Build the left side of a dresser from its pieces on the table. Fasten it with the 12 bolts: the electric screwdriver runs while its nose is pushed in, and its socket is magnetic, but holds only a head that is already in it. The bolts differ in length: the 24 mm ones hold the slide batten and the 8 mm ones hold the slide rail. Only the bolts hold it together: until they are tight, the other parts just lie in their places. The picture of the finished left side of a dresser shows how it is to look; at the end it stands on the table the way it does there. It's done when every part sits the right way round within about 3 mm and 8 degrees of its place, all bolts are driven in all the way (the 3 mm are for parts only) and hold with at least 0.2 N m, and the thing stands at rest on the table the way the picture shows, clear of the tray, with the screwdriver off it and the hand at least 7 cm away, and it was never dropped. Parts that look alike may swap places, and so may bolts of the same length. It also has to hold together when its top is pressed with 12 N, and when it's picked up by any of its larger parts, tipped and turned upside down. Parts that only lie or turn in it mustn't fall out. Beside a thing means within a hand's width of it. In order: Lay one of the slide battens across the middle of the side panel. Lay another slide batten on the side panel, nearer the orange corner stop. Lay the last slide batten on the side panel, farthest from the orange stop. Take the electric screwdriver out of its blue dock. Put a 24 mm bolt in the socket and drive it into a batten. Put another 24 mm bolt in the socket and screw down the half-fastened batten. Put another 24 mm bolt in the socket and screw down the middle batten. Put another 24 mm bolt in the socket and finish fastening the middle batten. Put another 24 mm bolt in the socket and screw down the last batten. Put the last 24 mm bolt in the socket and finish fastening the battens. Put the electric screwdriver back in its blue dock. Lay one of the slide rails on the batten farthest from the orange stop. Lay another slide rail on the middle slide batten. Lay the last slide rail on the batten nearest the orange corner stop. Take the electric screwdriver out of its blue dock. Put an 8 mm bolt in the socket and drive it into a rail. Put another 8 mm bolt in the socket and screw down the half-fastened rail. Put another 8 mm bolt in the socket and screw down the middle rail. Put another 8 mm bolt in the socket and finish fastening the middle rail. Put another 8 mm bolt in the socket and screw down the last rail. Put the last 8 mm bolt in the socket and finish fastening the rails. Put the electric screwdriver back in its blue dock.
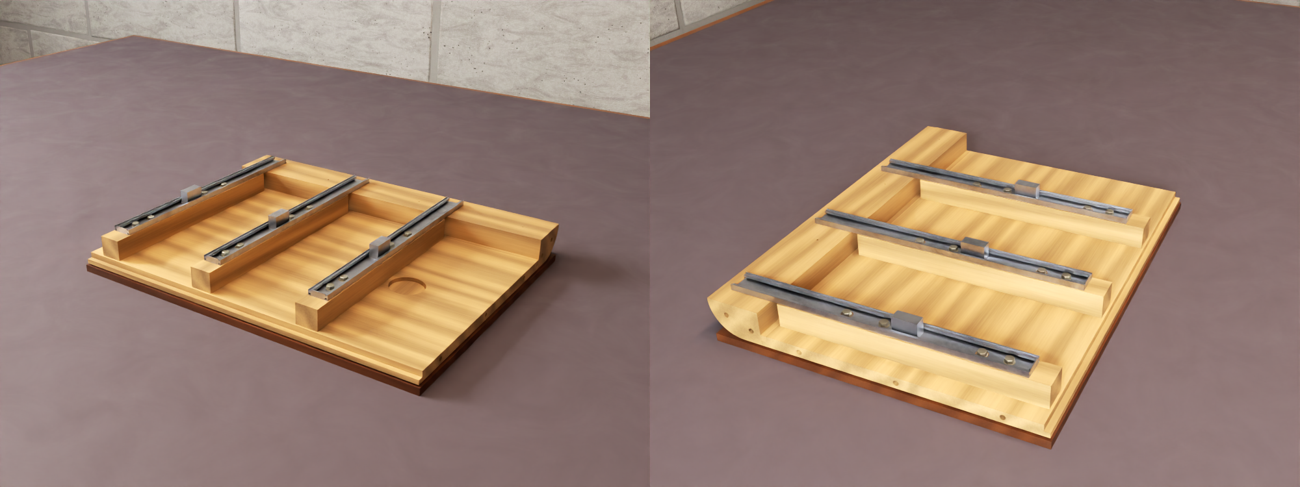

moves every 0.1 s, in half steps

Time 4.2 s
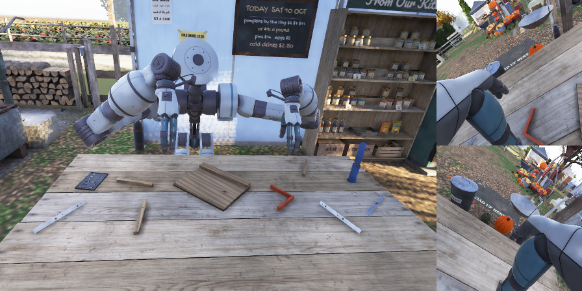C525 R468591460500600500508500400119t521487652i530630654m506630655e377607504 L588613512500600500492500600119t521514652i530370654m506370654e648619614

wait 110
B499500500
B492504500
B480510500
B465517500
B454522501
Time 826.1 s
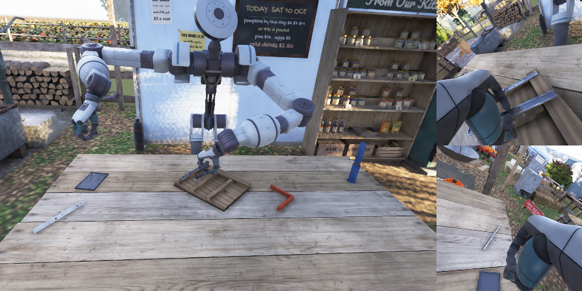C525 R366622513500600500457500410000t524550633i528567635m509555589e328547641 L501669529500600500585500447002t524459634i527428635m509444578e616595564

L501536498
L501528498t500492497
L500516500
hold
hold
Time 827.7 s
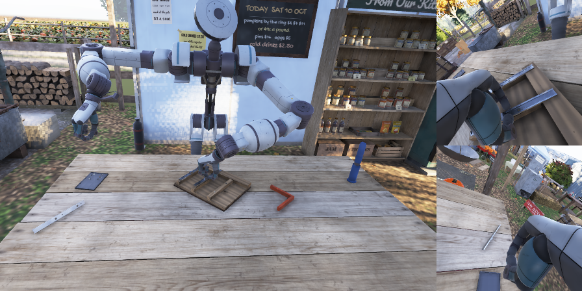C525 R366622513500600500457500410000t524550633i528567635m509555589e328547641 L501676529500600500584500446002t524459634i527428635m509444578e615598565

hold
hold
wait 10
L500500500500498500500
L497500501500496500500
hold
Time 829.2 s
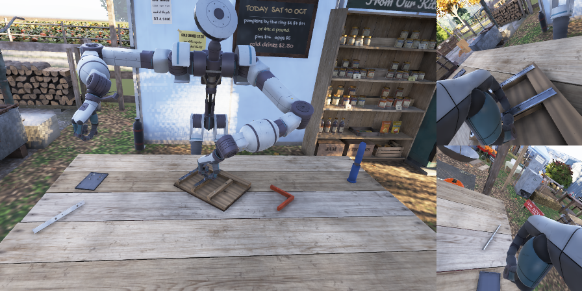C525 R366622513500600500457500410000t524550633i528567635m509555589e328547641 L501677529500600500585500447002t524459634i527428635m509444578e615598565

L497502501
L500504500
L500504500t501492497
L500506500
L498506499
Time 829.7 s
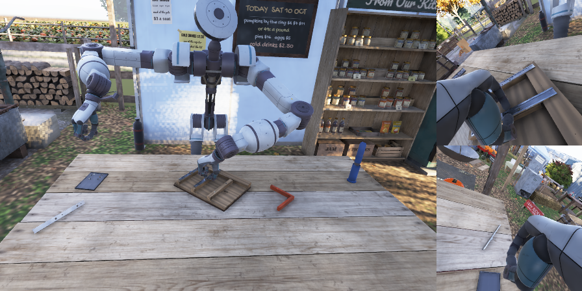C525 R366622513500600500457500410000t524550633i528567635m509555589e328547641 L500677529500600500585500447002t524459634i527428635m509444578e615599565

L500506500
L500506500
hold
hold
hold
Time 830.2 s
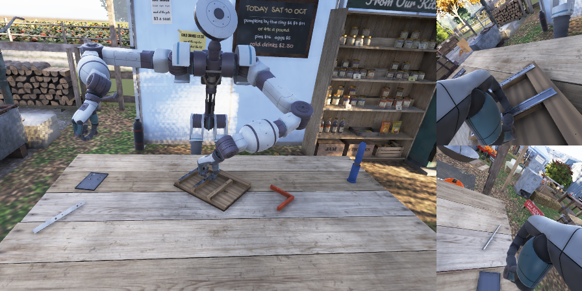C525 R366622513500600500457500410000t524550633i528567635m509555589e328547641 L500677529500600499585500447002t524459633i527428635m509444578e615599565

hold
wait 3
Li502507496
hold
hold
hold
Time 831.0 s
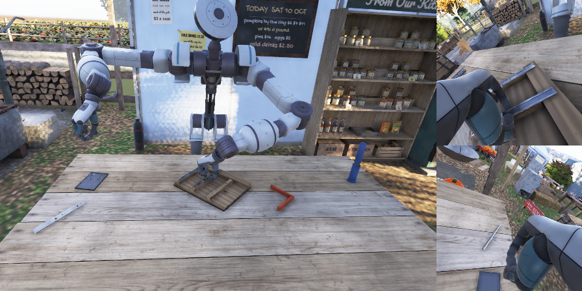C525 R366622513500600500457500410000t524550633i528567635m509555589e328547641 L500677529500600499585500447002t524459633i528428635m509444578e615599565

hold
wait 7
L502504501e503496499
L504504500500496500500
L507504499500494500500
L507504499500494500500t501493497
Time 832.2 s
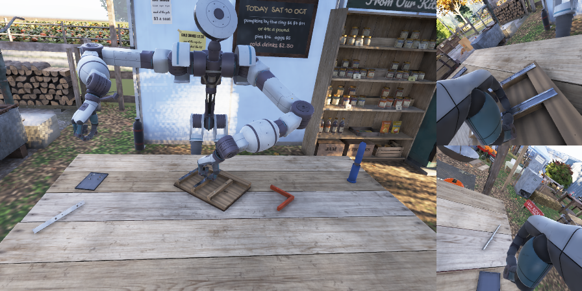C525 R366622513500600500457500410000t524550633i528567635m509555589e328548641 L501678529500600499586499450002t524458633i528427635m509444578e616598565

L504504500500498500500
L499504502500508500500
L495504507500514500500
L495504507502510501500i501508496
hold
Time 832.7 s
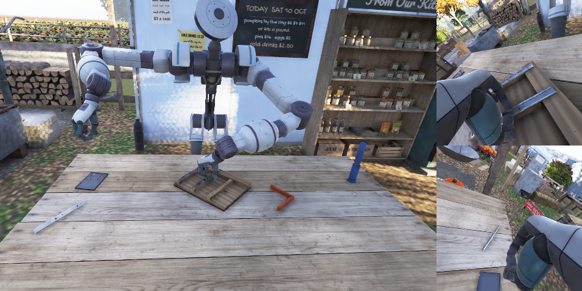C525 R367622513500600500457500410000t524550633i528567635m509555589e328548641 L500678529500600500584500445003t524459633i528428635m509444578e615598564

L503504503500498500500
L507504503500494500500
hold
L504504501
L498504499
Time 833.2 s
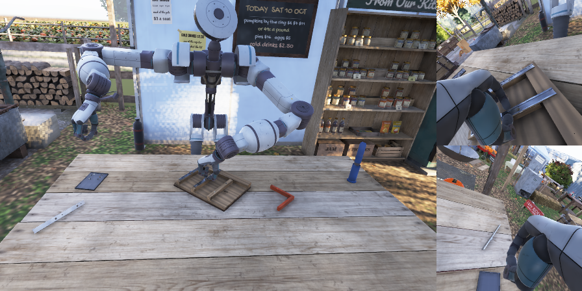C525 R366622513500600500457500410000t524550633i528567635m509555589e328548641 L501678529500600500585500447002t523459633i528428635m509444578e616599565

L494506498
L493506497
hold
L501506498500498500500
L503504497500496500500
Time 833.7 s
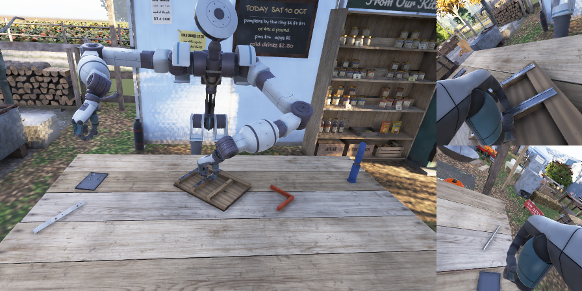C525 R367622513500600500457500410000t524550633i528567635m509555589e328548641 L500678529500600500585500448002t524459633i528428635m509444578e615599565

L504504495
L503504497i500507496
L501504503500504500500
L500504506500506500500
Le497496497
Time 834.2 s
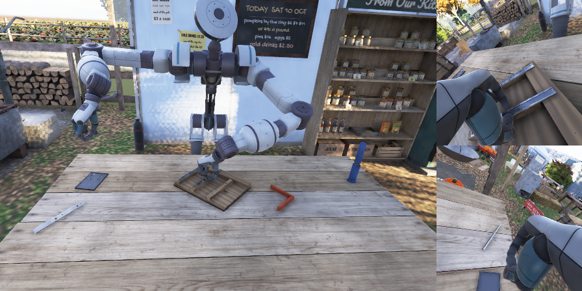C525 R366622513500600500457500410000t524550633i528567635m509555589e328548641 L501678529500600499585500447003t523459633i527428635m509444578e615599565

hold
L499504502
L501504498500498500500
hold
L501504498500498500500
hold
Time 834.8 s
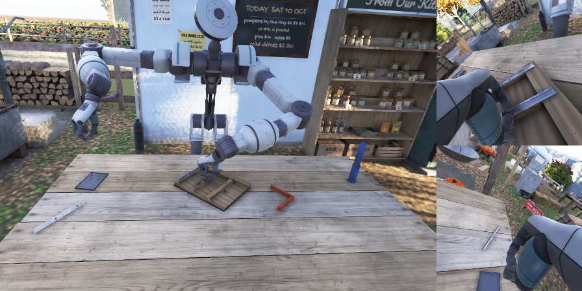C525 R366622513500600500457500410000t524550633i528567635m509555589e328548641 L501678529500600499585500447003t523459633i527428635m509444578e615598565

hold
hold
hold
hold
hold
hold
Lt503492498
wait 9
L500506500t502493498i501507497
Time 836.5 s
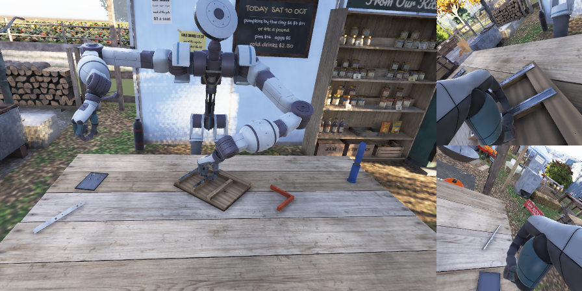C525 R366622513500600500457500410000t524550633i528567635m509555589e328547641 L501678529500600499585500447002t524459633i527428635m509444578e615598565

Lt501497499i501503499
Lt500501500i500499500
hold
hold
Lt500502500i500498500
Lt500503500i499497500
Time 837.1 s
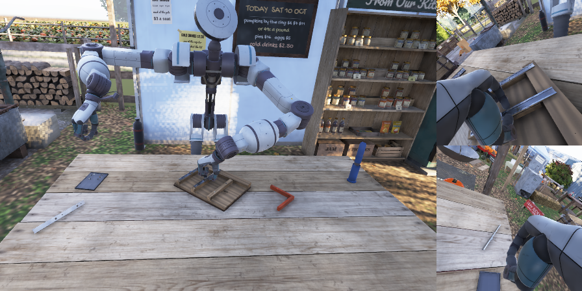C525 R366622513500600500457500410000t524550633i528567635m509555589e328548641 L501678529500600499585500447004t524460632i527426635m509444578e615598565

Lt500507501i499493500m500501502
Lt501508501m500501507
Lt501505501
Lt501500500m500500507
Lt500498500m500500507
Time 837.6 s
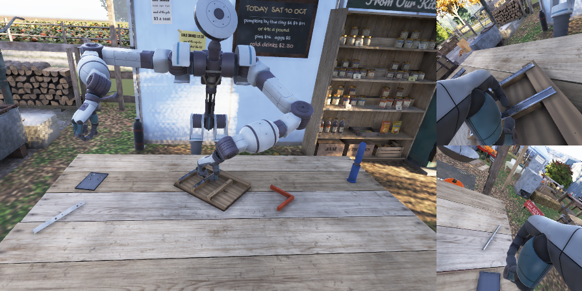C525 R366622513500600500457500410000t524550633i528567635m509555589e328547641 L501678529500600499585500447013t524466633i526420635m509445586e615599565

Lm500500506
L500494500m500501505
L501488498
L501480498
L501480498
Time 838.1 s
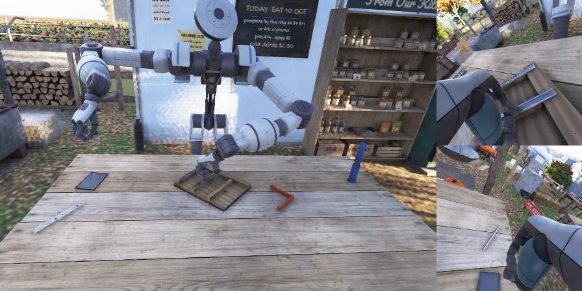C525 R366622513500600500457500410000t524550633i528567635m509555589e328547641 L501675529500600499585500447011t524465633i526420635m509446592e616598565

L493482491t500496500i500504501
L484490481
L476496473t500496500i501505500
L474502468i501506500
L480506470t500498500i501505500e471498482
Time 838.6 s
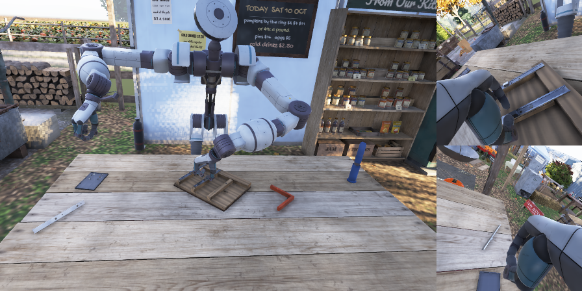C525 R366622513500600500457500410000t524550633i528567635m509555589e328548641 L496674523500600500585500447004t524461633i527426636m509446592e611597561

L487510480t500498500i501505500
L496512490t500497500i501505500
L498510499t500496500i500505500
L500508500t500496500i500505500
L498510499t500495500
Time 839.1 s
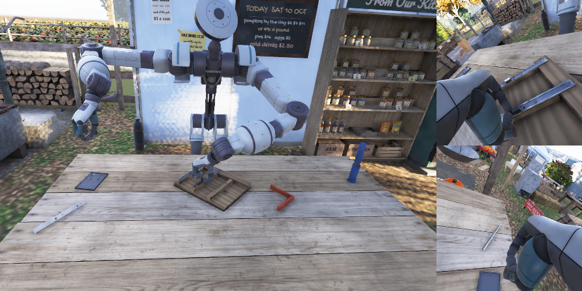C525 R367622513500600500457500410000t524550633i528567635m509555589e328548641 L495676521500600499585500447000t524457634i527433636m509446592e608598560

L500510500t500495500
Lt500495500i500501500
L504506501t500495500
Lt500499499
Ri500499499 Lt501497498i501504499m500500499
Lt501495496i501506497m500501496
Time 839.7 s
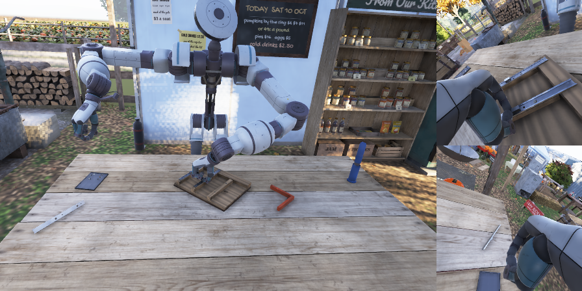C525 R366622513500600500457500410000t524550633i528567635m509555589e328548641 L495677521500600499585500447000t524451633i528436635m509446592e608598560

Lt501493496i501507496
Li501506497m500500496
Lm500500496
L505504498m500500496
L508504497m500500496
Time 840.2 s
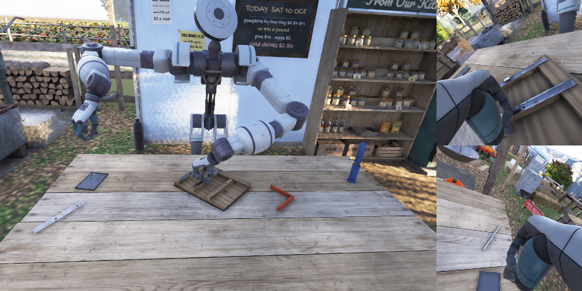C525 R366622513500600500457500410000t524550633i528566635m509555589e328548641 L495677521500600499585500447000t524450633i528437634m509446586e608598560

L508504497m500500496
L504504500m500500496
L496504505m500500496
L490502509m500499497
hold
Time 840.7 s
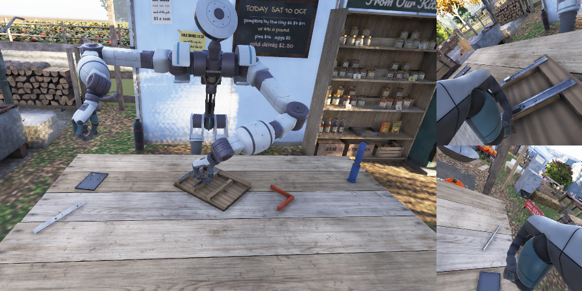C525 R367622513500600500457500410000t524550633i528566635m509555589e328547641 L495677521500600499585499448000t524451633i528438634m509446580e608598560

Lt501493497i501503498m500498499
L503502503t500495498i500501499m500499500
L508500501m500499501
L508500501t501494498i500503499m500500502
L504500501t502494498i501504498m500500501
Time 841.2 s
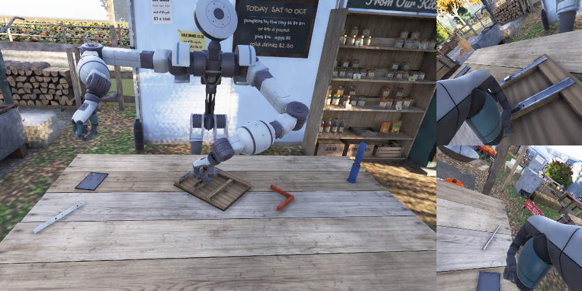C525 R366622513500600500457500410000t524550633i528566635m509555589e328548641 L495677521500600499585500447000t523449632i528438634m509444580e608599560

L493502501t502493498i501505498m500500499
L487502499t501496499i500502499m500500499
L490502498t501497499m500500501
Lt501498499i499500500m500501503
L501502498m500501504
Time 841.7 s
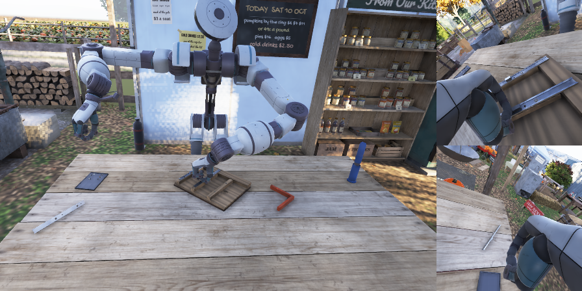C525 R367622513500600500457500410000t524550633i528566635m509555589e328548641 L494677520500600499585500447000t523449632i528438634m509445582e607599560

L504502495t501497499i500501500
Lt502496499i501502499
L503502499t502495498m500500499
L501502503t501496499i500502499
L501502507
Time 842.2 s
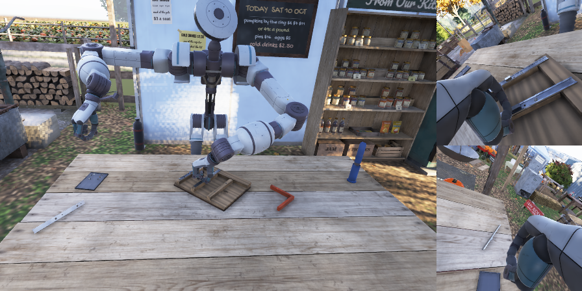C525 R366622513500600500457500410000t524550633i528566635m509555589e328548641 L495677520500600499585500447000t523449632i528437634m509445583e607599560

hold
Lt502497499
L500502500i500501499m500500501
L499502497
Li500502499
Lt502496498i501503499
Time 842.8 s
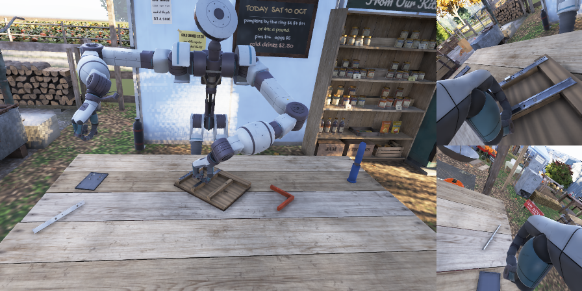C525 R366622513500600500457500410000t524550633i528566635m509555589e328548641 L495677520500600499585500447000t523449632i528437634m509445583e607599560

L500502500m500500499
hold
Li500503499
hold
L500500500
L501488498t501497498i500502499e501488496
L500474496t502497499
L496458488t502501500i500497500m500500503
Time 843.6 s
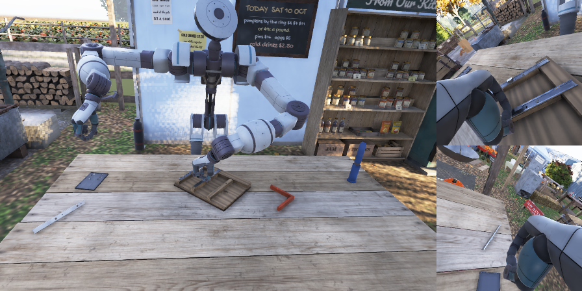C525 R366622513500600500457500410000t524550633i528566635m509555589e328547641 L495673520500600499585500447000t523449633i528437634m509445582e608597560

L492456482t501510502i498488501m499500507
L488456470t501516502i498484501m499501509
L488462465t500515502i498485501m499500507
L491472468t500509500m500500503e481482482
L493480476t500503499m500499502
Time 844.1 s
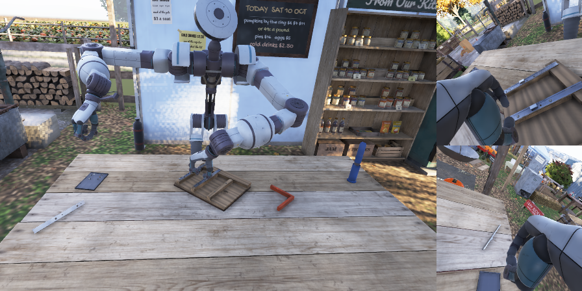C525 R366622513500600500457500410000t524550633i528566635m509555589e328547641 L492664512500600499585500447012t524465634i526419635m508446592e605593556

hold
hold
hold
L500500500
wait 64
R503508497501504498500t500496500i500504500m500500501 L509498499501496498500
